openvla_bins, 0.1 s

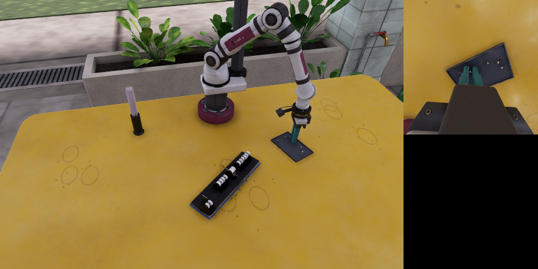R 379 22 1209, 2 73 68, -1 68 -73, 8. Camera 860, -2 -73 -68

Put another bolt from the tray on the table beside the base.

129 128 128 128 128 128 17
